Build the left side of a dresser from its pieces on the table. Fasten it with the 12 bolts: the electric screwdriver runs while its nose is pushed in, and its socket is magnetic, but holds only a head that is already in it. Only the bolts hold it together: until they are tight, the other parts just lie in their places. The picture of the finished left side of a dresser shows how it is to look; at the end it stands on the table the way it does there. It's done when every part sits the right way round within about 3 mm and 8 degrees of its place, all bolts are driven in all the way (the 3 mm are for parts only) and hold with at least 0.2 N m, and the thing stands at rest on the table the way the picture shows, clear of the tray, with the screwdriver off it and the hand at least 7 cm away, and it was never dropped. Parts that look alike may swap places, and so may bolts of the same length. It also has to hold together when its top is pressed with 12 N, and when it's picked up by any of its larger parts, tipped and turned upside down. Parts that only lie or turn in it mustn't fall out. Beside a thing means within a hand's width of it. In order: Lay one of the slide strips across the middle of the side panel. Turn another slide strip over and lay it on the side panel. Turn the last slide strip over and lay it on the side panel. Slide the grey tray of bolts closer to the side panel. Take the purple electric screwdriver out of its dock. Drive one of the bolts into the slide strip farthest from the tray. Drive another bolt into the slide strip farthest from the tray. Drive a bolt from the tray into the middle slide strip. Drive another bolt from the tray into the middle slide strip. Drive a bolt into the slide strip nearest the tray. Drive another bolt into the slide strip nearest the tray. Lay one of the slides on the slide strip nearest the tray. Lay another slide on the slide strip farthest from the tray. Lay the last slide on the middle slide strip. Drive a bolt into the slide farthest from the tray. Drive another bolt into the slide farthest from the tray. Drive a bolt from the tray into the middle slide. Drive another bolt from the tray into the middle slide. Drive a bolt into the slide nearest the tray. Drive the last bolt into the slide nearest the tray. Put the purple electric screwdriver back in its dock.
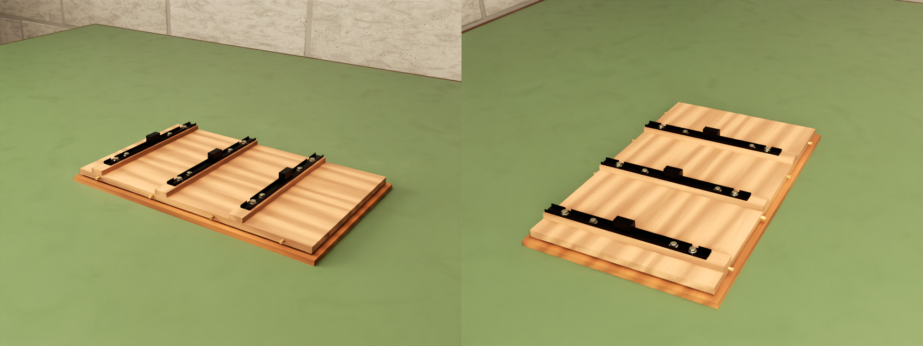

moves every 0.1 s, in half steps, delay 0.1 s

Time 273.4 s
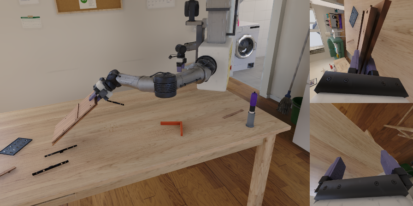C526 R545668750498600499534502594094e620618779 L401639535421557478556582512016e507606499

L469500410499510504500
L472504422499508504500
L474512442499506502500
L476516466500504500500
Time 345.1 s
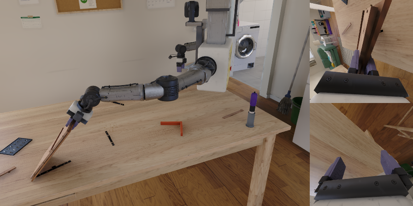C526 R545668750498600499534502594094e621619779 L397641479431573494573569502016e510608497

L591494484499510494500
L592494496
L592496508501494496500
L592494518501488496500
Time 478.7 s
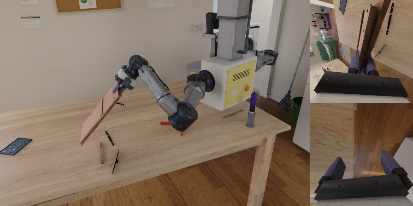C526 R631670721498600500580501560094e709635704 L439618523427567486566574512016e517632480

L459490602499514530500e436496526
Re500498500 L459490605498514529500
L456492605498514529500e430492534
L455494604499514530500
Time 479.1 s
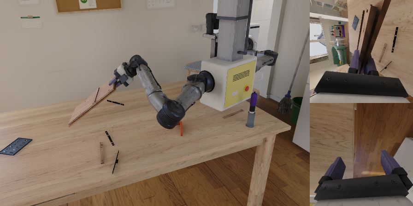C526 R631669721498600500580501560094e709635705 L430616545414551493551586505016e503630486

L456496605499514530500
L457494604499516530500
L457494604499516530500e432498551
L459496598499514527500
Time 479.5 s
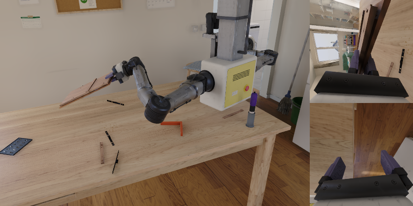C526 R631670721498600500580501560094e709635705 L420615568405532503532595500016e489629496

L466492590500512526500
L472492575500510523500
L481490551499506517500
L488494529500504513500
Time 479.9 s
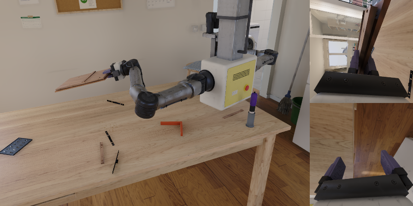C526 R631670721498600500580501560094e709634704 L414614587402517512516599497016e479628506

L494496511
hold
hold
hold
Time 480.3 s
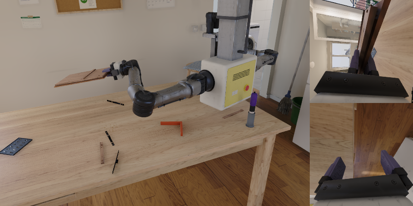C526 R631670721498600500580501560094e709634704 L413614589402514513514599497016e478628506

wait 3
L497496500501500506500
hold
L500496500
hold
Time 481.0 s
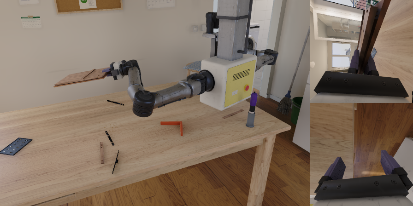C526 R631670721498600500580501560094e709634704 L413614589402514513514599497016e478628506

hold
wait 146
R500494500 L497490500
R500482500e500486500 L497480500e499488502
R499470502e500472500 L500466500e500472500
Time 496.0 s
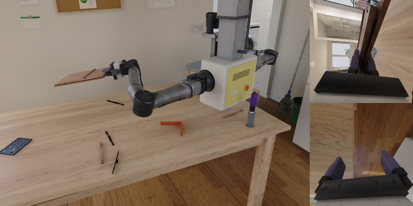C526 R632668721498600500580501560094e710633704 L413612589402514513514599497016e478627507

R497460500e500458500 L500456500e501458498
R498452499e500450500 L500448500e501448498
R498444499e500440500 L498440499e500440500
R500436500e500434500 L498432499e500434500
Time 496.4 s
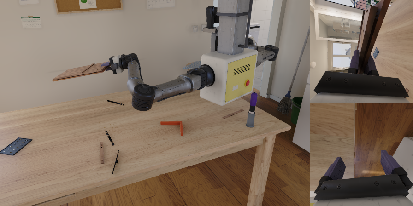C526 R631658721498600500580501560094e709623705 L413602589402514513514599497016e478616507

R499430502e500430500 L500426500e500430500
R499428502e500428500 L500426500502500507500e500426500
R497426500e500424500 L498426499e498426499
R500422500e501420498 L498426499e498428499
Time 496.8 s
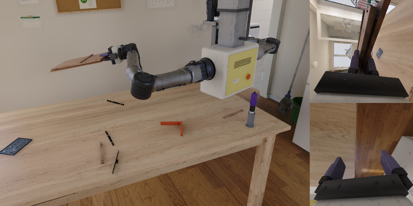C526 R631644721498600500580501560094e709610705 L413587589402513512513599497016e478601507

R500418500e501418498 L500430500e497432500
R502420501e502418497 L500438500e496440499
R503426500e504424495 L498448499e496448499
R504436501e504434495 L498456499e496456499
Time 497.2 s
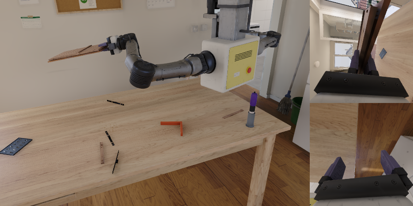C526 R631632721498600500580502560094e709597705 L413574589402513512513599497016e478589507

R504452501 L500468500e496468499
R504472501 L500480500
L500492500500500503500
hold
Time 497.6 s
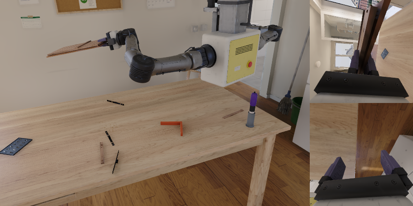C526 R631626721498600500580501560094e710590704 L413570589402514512514599497016e478585507

hold
hold
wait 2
B500500501
B497500506
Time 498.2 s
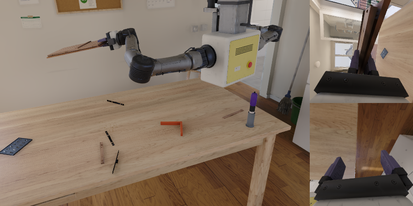C526 R631626721498600500580501560094e709590704 L413570589402514512514599497016e478585507

B493502517
B488504530
B482505543
B478507553
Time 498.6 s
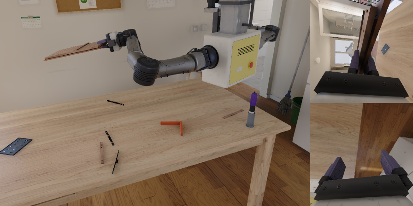C526 R623626719498600500575501566094e702590708 L416570569401514504514599498016e488585492

B475510562
B472512569
B470514573
B470517576
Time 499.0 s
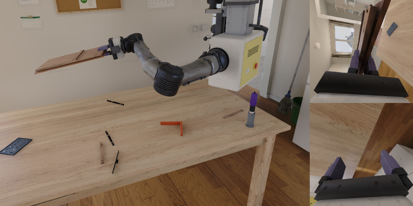C526 R602626708498600500560501580094e682590714 L429570520402514484514599501016e515585460

B471519577
B473520576
B476520572
L499496502501500506500 B479519567
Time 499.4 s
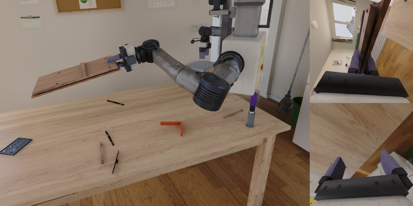C526 R578626690498600499541501591094e654590714 L452570468408514463513599504016e549585428

B482518558
B486516549
B490512538
B493508526
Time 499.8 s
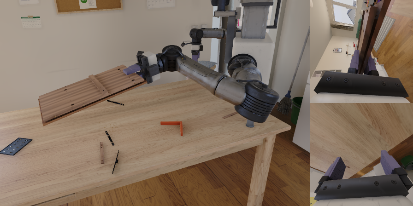C526 R563626674499600499527501596094e635590709 L472570436415514449512599507016e574585411

B497505513
hold
hold
hold
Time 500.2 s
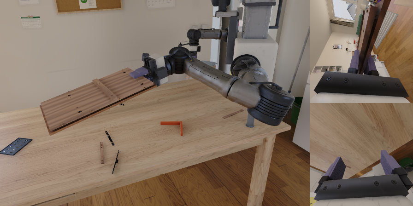C526 R561626672498600499524501597094e632590709 L475570432416514448512599507016e578585409

hold
hold
hold
hold
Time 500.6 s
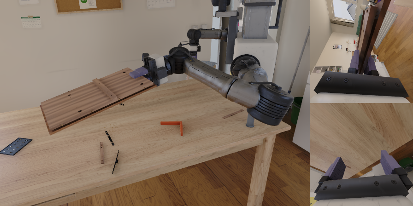C526 R561626672498600499524501597094e632590709 L475570432416514448512599507016e578585409

L500496500496500502500
hold
hold
L500498500
hold
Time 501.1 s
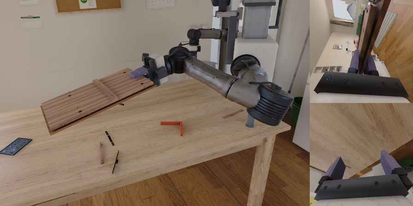C526 R561626672498600499524501597094e632590708 L475570432416514447512599506016e578585409

hold
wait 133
L500498500
L502504501496504502500
L504512505494510498500
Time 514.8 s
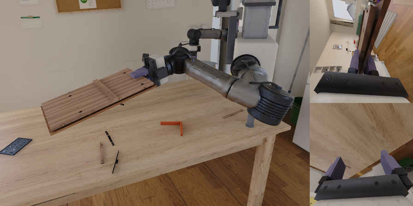C526 R561626672498600499524501597094e632590708 L475571432415514449513599506016e579585409

L509524512492516494500
L512534517492522491500
L514542521490528487500
L517546521488530486500
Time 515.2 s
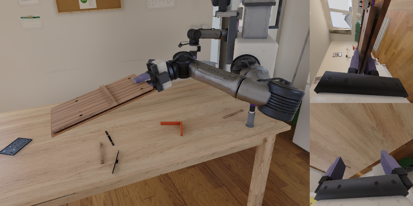C526 R561626672498600499524501597094e632590708 L477578436409521463523597498016e588581408

L518548522487530487500
L518550522487528487500e539484502
L522554524490530487500
L526556525491532488500
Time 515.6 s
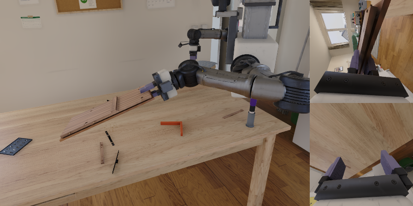C526 R561626672498600499524501597094e632590708 L481590442406530484533593484016e597576409

L528558526493532489500
L526560528495532491500e525482507
L524558528496534492500e518482506
L525558527499534492500e512478507
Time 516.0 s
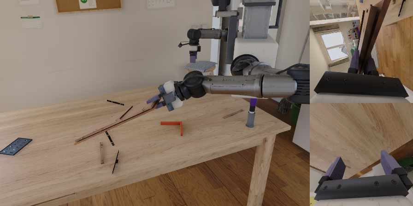C526 R561626672498600499524501597094e632590708 L486604449409540508536589471016e603570411

L528560526501534493500e505472509
L530562526501534496500e497470510
L529564531502534497500e487478507
L531568535507534498500
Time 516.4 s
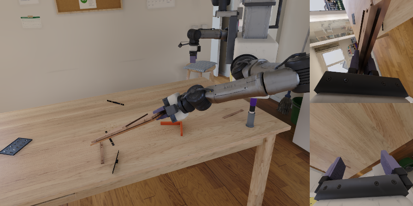C526 R561626672498600499524501597094e632590708 L493619456417545532533587463016e601562413

L530570536510534497500e468500498
L533572536513532500500e461506495
L534574534515530504500e464530487
L537576537518530506500e471554482
